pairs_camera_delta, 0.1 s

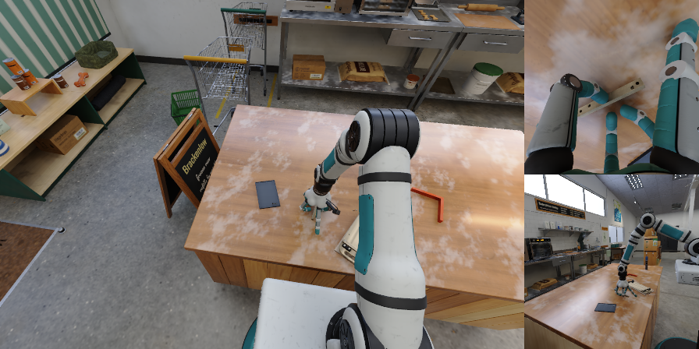R 228 153 1019, -1 61 79, -95 -26 19, 26, tips 0 -21 132, 109 -35 132, 12 17 132, -12 17 132, -110 -36 132. Base. Camera 900, 0 -62 -78

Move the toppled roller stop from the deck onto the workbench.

grip=+3 thumb thumb_x=+0 thumb_y=-3 thumb_z=+1 index index_x=+4 index_y=-1 index_z=-4 middle middle_x=+0 middle_y=+0 middle_z=+0 ring ring_x=-1 ring_y=+1 ring_z=+0 little little_x=-4 little_y=-1 little_z=-4 | base forward=+0 left=+0 turn_left=+0.0
